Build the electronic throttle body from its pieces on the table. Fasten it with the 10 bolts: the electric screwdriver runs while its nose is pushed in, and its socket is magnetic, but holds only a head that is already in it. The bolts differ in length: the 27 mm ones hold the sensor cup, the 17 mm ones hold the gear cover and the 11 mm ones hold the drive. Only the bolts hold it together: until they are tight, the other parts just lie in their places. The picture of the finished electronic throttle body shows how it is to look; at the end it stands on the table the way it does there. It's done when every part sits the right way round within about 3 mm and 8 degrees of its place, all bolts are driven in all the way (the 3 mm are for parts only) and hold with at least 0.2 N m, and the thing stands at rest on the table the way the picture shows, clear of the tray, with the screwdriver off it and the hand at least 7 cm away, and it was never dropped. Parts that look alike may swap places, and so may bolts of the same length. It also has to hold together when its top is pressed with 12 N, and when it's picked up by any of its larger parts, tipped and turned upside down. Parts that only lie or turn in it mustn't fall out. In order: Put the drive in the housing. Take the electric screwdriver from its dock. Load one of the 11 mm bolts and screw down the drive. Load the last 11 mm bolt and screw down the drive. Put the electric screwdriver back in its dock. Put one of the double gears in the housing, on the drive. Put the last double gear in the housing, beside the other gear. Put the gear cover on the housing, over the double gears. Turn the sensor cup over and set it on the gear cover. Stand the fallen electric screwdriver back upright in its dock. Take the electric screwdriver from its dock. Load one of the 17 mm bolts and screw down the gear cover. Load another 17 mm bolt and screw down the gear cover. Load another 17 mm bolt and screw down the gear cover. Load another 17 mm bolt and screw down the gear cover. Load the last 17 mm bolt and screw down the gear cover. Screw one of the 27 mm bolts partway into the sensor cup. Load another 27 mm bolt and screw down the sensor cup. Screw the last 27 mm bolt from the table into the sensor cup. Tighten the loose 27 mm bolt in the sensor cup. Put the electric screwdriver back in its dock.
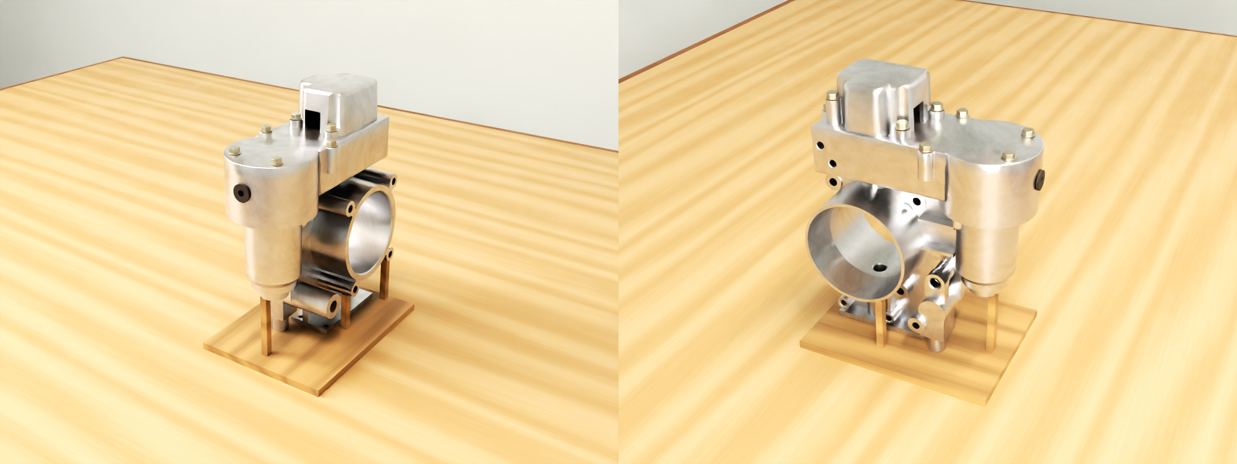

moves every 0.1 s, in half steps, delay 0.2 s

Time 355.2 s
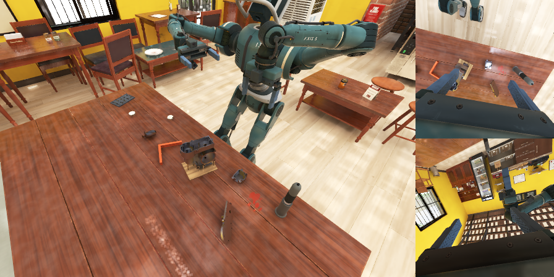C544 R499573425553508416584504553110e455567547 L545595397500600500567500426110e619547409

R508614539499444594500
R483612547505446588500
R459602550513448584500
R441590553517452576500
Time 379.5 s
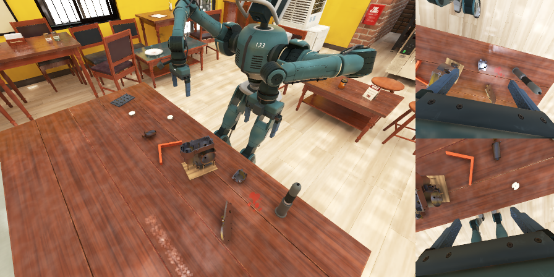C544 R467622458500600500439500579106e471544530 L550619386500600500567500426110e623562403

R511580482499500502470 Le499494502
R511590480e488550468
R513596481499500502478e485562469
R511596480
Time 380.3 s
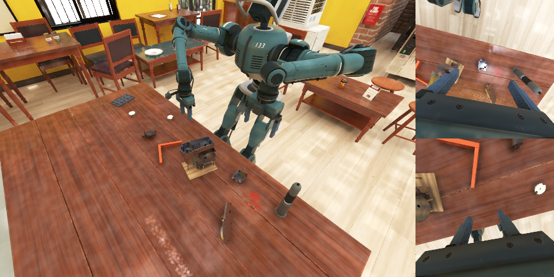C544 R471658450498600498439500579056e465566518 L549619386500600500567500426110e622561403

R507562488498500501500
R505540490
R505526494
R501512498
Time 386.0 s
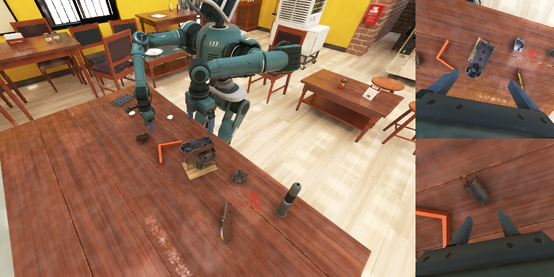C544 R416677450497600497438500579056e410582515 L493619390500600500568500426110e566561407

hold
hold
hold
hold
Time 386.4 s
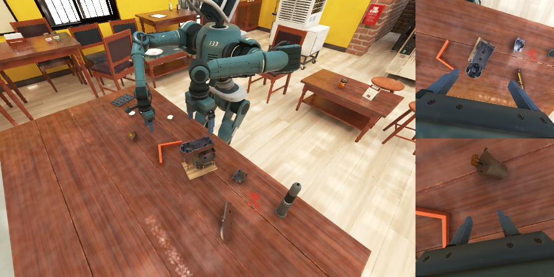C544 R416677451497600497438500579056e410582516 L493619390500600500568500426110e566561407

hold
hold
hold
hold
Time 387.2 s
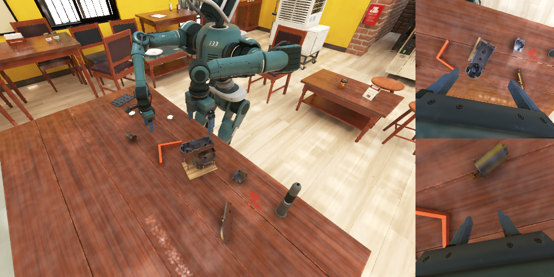C544 R416677451497600497438500579056e410582516 L493619390500600500568500426110e566561407

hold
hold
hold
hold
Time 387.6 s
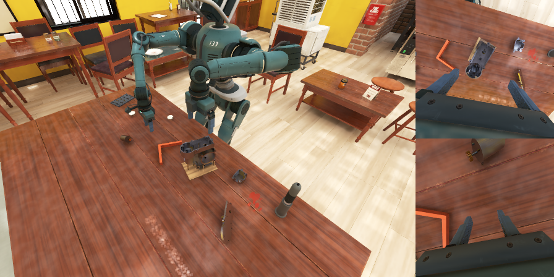C544 R416677451497600497438500579056e410582516 L493619390500600500568500426110e566561407

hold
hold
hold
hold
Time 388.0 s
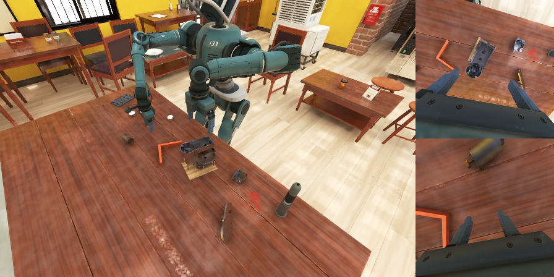C544 R416677451497600497438500579056e410582516 L493619390500600500568500426110e566561407

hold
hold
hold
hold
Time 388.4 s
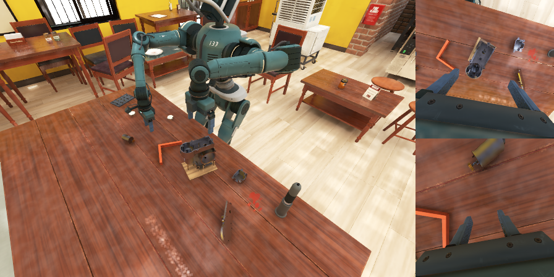C544 R416677451497600497438500579056e410582516 L493619390500600500568500426110e566561407

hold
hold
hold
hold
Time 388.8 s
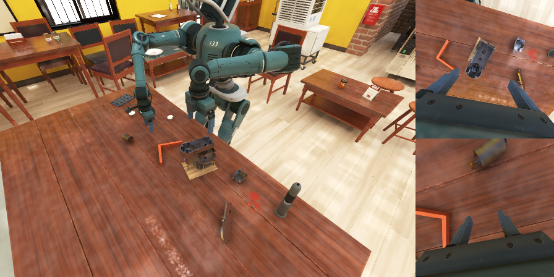C544 R416677451497600497438500579056e410582516 L493619390500600500568500426110e566561407

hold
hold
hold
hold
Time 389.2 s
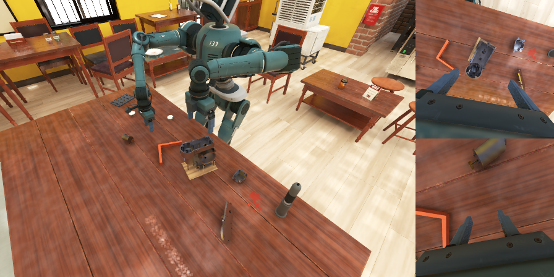C544 R416677451497600497438500579056e410582516 L493619390500600500568500426110e566561407

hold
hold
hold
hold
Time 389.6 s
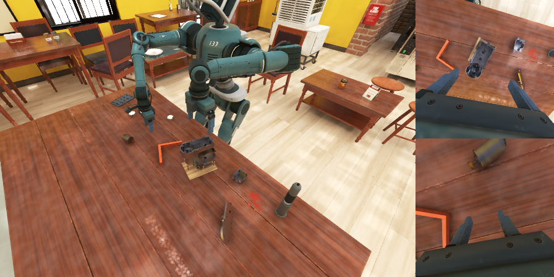C544 R416677451497600497438500579056e410582516 L493619390500600500568500426110e566561407

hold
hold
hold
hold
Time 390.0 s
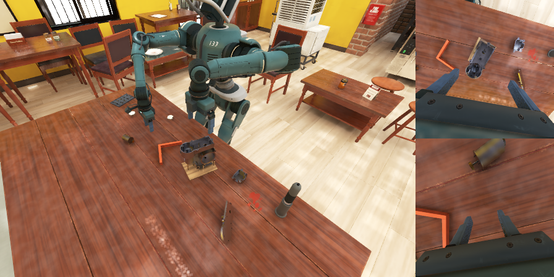C544 R416677451497600497438500579056e410582516 L493619390500600500568500426110e566561407

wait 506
R499500498500502500500
R495500497500506500500
R489498497498512501500e492510509
R482496495496522499500
R473496493493530498500
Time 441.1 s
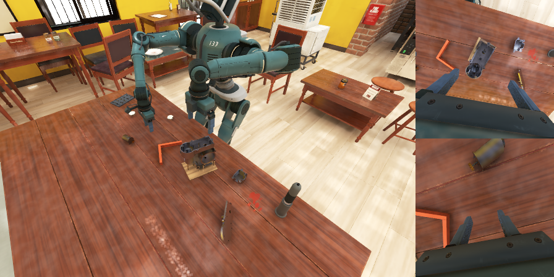C544 R416677450497600497440500580056e410582515 L493619390500600500568500426110e566561407

R466496489491540498500
R459492487489550499500
R452492487489556497500
R450494486488558495500
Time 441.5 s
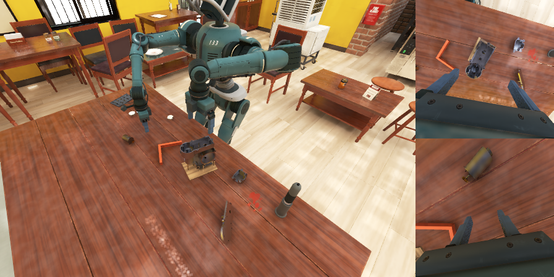C544 R410676449496600493459505591056e408584518 L493619390500600500568500426110e566560407

R450494486488558495500
R450494486488556495500
R452494485488556493500
R452496487488554493500
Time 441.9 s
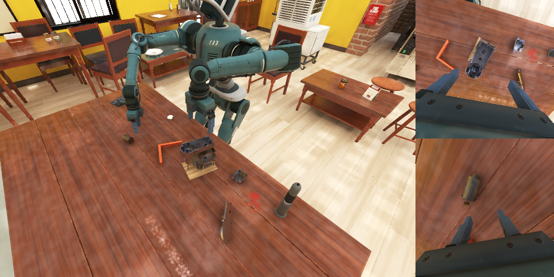C544 R400675446495599487500513599056e407585520 L493619390500600500568500426110e566560407

R457502488490546495500
R465508487490538495500
R476510488493528496500
R483510493495518497500
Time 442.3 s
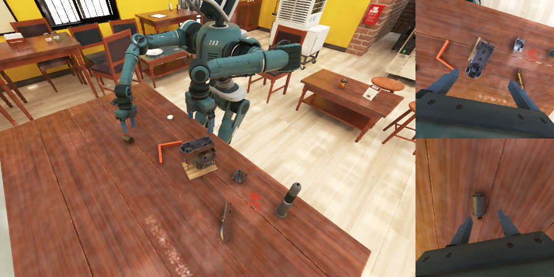C544 R390674443493598481538521590056e406587520 L493619390500600500568500426110e566560407

R492510494498510499500
R495508497
R499506498
hold
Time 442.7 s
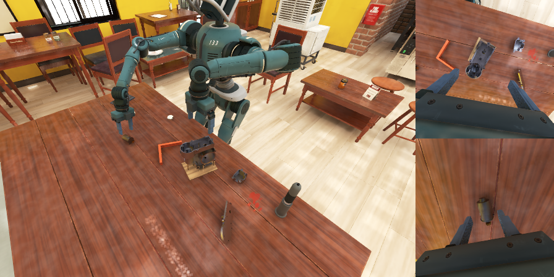C544 R386676441492597478553523582056e407590519 L493619390500600500568500426110e566560407

hold
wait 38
R500502500
R499508498
R499516498
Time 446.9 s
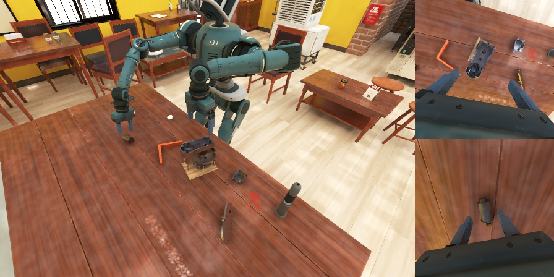C544 R386677441492597478553523582056e407591519 L493619390500600500568500426110e566560407

R498526494
R498532492500500500503
R498534494
R496530495501500502495
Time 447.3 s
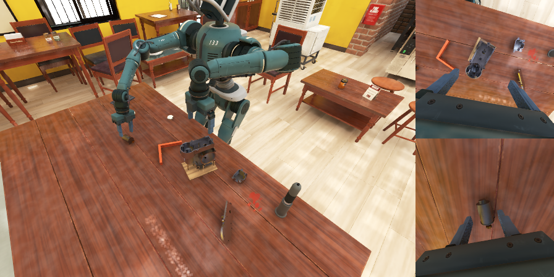C544 R385680441492597478553523582056e408593518 L493619390500600500568500426110e566560407

R499526496
R499520496500500500491
R499514496
R499508498500500500460
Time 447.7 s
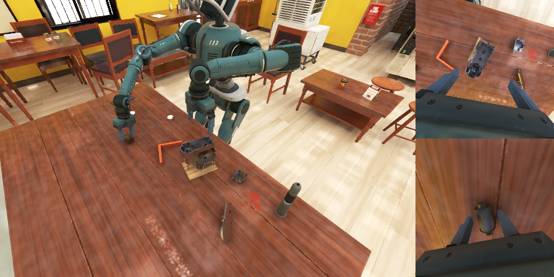C544 R385687439492597478552523582052e411599515 L493619390500600500568500426110e566560407

R500502500500500500460
R500500500500500500460
R501502502500500500490
R501502502500500500490
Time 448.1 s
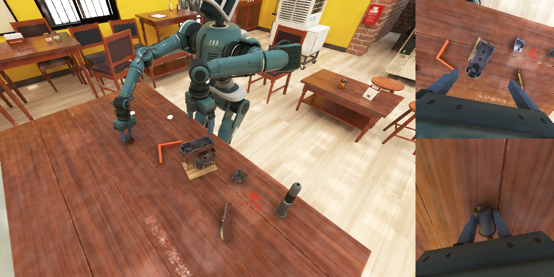C544 R385689439492597478552523582034e412601514 L493619390500600500568500426110e566560407

R501502502500500500490
hold
hold
hold
hold
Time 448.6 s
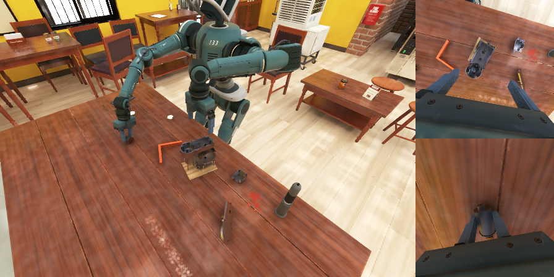C544 R385689439492597477552523582034e412601515 L493619390500600500568500426110e566560407

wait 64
R500500500 L499500502
R501494502 L494498508500498500500
R501484502 L486496517500496500500e491504497
R501470498 L477496528500494500500e483508493
R507454496497500497500 L468494539500494500480
R520446498493500490500 L457492551500490500500
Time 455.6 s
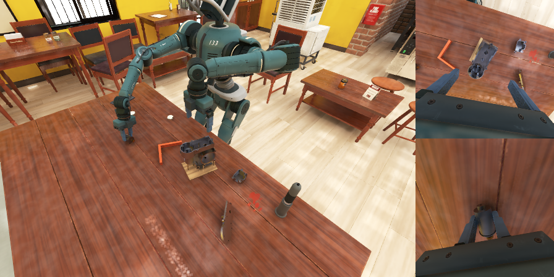C544 R385687439492597478553523582034e411600515 L491619392500600500569500428110e565560407

R533442499486500481500 L447488560500488500460
R549440498479500473500 L440486566500488500466
R565438500475500464500 L437486569500486500460
R581438499470500457500 L438488571501486502460
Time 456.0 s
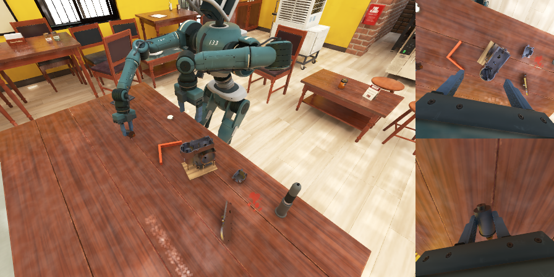C544 R390677439501596471555523580034e407593520 L481617403500600500574499433084e557558406

R589436498467500451500 L440490572501486502463
R596436499466498448500 L442488572500486500500e435472519
R594434499465496446500 L442488572500486500500
R594432499467496445500 L440486570501486502500
